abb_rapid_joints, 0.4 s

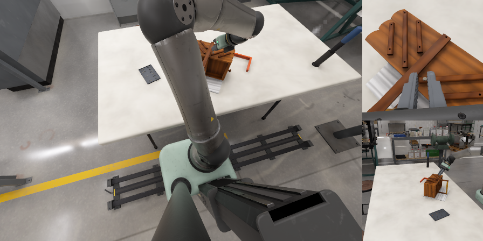R joints -34 34 -87 119 82 65 80, 513 -203 204, 64 10 -77, 16 -99 0, 13. Torso joints 395. Base. Camera -11 133 623, 39 -11 -91, -28 -96 0
MoveAbsJ [-33.7,34.2,-87.3,118.6,82.5,65.2,80.2], vmax, fine, tool0;
g_MoveTo 13.0;
Set_torso [395.3];
Set_base [0.0,0.0,0.0];

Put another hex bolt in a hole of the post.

MoveAbsJ [-37.8,37.1,-87.4,109.5,68.8,72.9,85.1], vmax, fine, tool0;
Set_torso [396.5];
Set_base [0.0,-0.2,0.0];
